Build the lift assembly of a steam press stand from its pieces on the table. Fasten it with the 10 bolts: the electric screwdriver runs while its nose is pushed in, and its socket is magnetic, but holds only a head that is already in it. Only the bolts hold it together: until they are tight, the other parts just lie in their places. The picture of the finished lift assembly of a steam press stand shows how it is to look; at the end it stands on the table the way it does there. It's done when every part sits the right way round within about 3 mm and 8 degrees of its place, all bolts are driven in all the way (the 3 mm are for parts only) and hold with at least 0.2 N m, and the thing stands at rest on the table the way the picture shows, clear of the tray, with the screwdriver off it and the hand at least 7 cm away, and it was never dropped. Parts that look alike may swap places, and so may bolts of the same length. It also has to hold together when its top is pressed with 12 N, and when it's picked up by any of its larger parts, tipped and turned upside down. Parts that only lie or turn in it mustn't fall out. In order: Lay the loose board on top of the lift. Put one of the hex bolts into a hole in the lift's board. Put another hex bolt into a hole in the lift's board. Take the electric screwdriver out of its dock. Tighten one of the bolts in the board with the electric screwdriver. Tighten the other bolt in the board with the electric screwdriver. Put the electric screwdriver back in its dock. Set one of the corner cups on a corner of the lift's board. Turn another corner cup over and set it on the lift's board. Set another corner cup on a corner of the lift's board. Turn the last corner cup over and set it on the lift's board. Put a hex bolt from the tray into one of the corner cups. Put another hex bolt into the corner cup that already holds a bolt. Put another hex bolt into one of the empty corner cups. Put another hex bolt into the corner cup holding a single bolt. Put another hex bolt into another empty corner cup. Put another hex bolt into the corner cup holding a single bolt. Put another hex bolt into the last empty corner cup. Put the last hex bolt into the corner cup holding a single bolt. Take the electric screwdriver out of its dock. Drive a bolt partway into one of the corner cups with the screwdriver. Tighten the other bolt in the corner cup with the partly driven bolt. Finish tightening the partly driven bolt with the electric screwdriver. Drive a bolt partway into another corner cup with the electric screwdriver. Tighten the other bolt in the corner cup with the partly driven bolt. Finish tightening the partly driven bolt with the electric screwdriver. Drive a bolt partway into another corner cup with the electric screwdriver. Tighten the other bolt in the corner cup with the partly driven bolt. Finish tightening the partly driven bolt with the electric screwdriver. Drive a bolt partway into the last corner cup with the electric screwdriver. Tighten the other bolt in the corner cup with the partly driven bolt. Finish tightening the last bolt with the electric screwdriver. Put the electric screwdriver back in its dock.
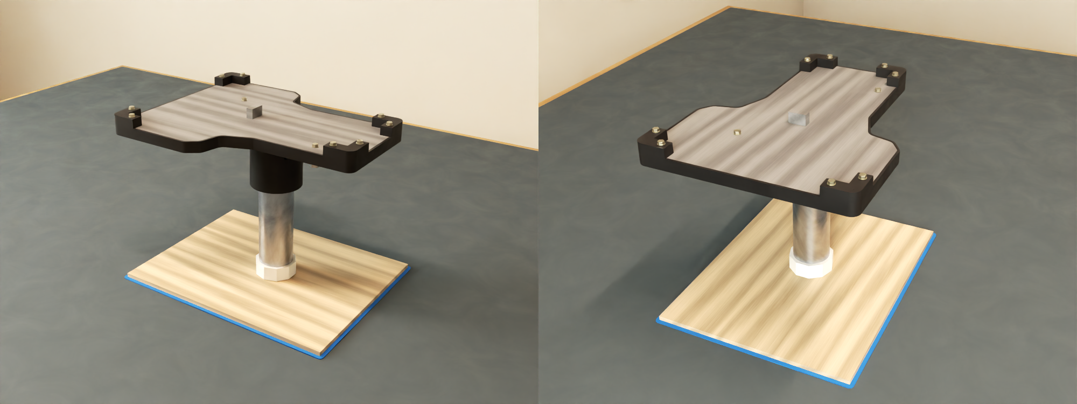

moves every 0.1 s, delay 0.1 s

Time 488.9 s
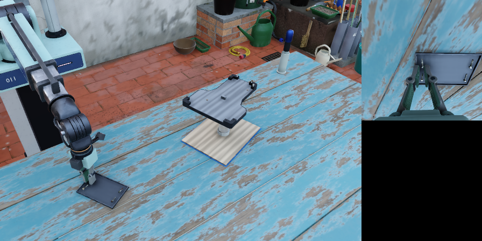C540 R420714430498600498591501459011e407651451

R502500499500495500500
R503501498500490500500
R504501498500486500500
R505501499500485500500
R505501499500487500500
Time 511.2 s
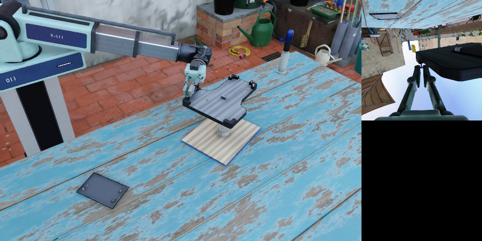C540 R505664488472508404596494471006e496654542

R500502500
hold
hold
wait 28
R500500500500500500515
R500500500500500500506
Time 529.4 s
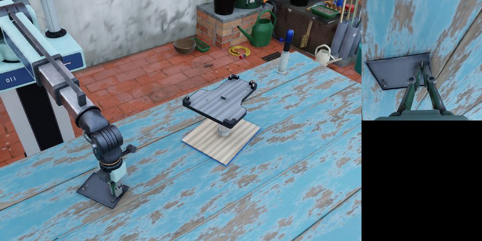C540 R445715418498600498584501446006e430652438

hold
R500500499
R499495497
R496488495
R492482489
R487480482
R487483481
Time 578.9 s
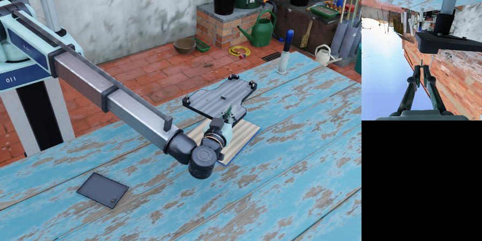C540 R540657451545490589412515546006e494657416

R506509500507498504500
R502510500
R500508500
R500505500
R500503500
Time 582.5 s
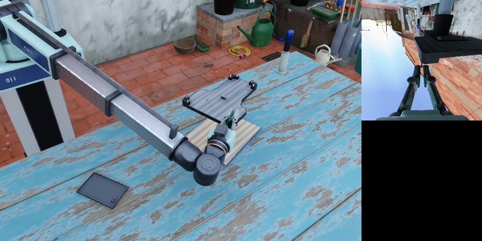C540 R542661451543485589411507545006e497664416

R499502500
R499503500
R500502500
R500502499
R501502499
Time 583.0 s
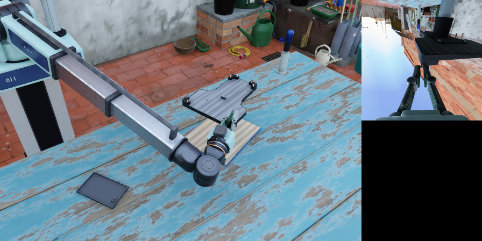C540 R542662451543485589411511545006e497665416

hold
R501502500
hold
R500502500
hold
hold
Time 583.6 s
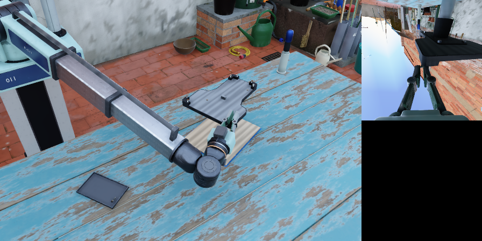C540 R542662451543485589411511545006e498666416

hold
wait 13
R500501500
R500500500
R500499500500500501500
R500499501501500503500
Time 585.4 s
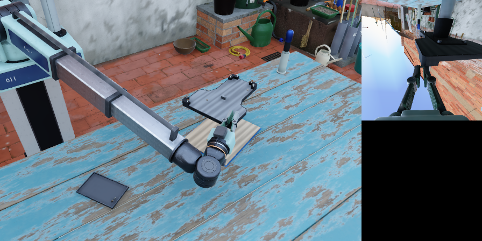C540 R542662451543485589411511545006e498666416

R500499501502500504500
hold
hold
R500501500
R500502500
hold
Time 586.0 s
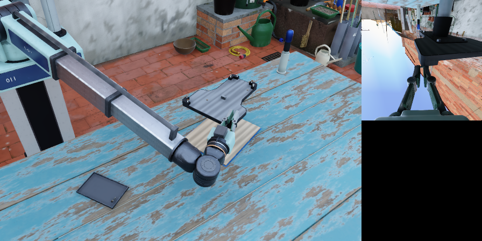C540 R542662452543485589411507545006e497666416

R500502500
hold
hold
hold
hold
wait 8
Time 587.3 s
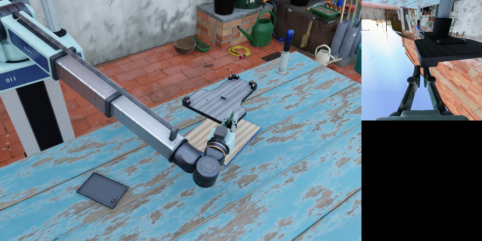C540 R542663452543485589411507545006e497666416

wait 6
R500501500
hold
R500502500
R500503500
R500503500
R500503500
hold
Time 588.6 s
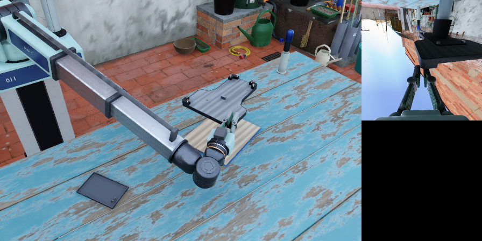C540 R542664452543485589411507545006e497667416

hold
R499501501
hold
hold
hold
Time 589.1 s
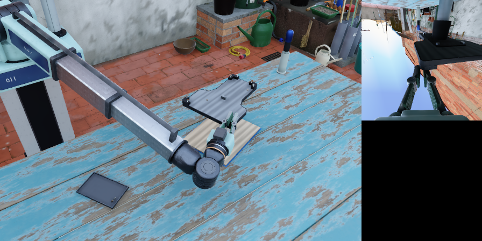C540 R542664452543485589411507545006e497668416

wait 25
R500500500500500500506
hold
hold
hold
hold
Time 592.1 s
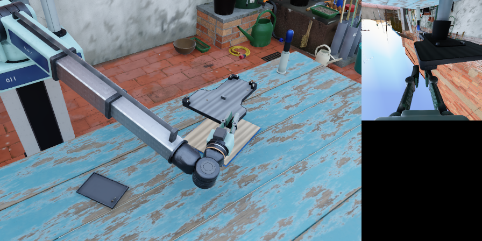C540 R542664452543485589411507545012e497668416

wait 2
R500500499
R500499497
R499495496
R498491495
R496488494499501499500
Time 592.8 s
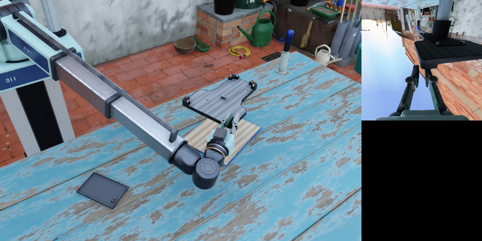C540 R542664451543485589411507545012e497667416

R494488493497501498500
R491491492493502496500
R487495492489503494500
R484501493485504492500
R482505494483504491503
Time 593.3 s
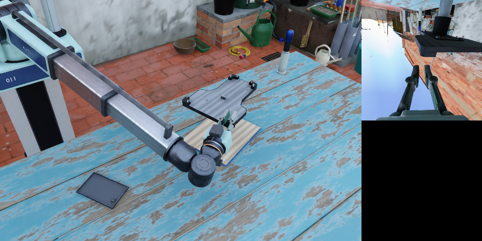C540 R538660448545490589412514546012e493661413

R481509493481504490500
R481510492480503490500
R480510493480502490495
R480510494479501490500
R480510494479500490500
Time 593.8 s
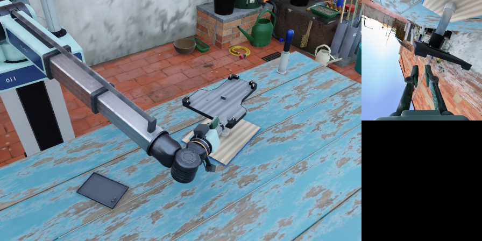C540 R529663445550508586419541543015e482654412

R480510493479500490500
R480511493480499491500
R480511494480498491500
R480511494479497491500
R481511493479496491500
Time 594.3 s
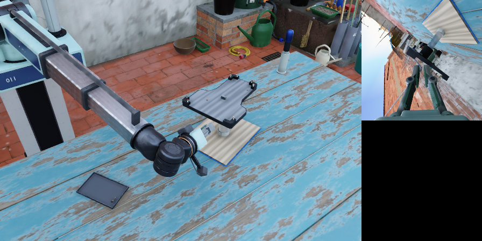C540 R520668442552528581427564525011e472648413

R481511492479495492500
R481511493479494492500
R480511493479494493500
R480511494480493493500
R480510493480492493500
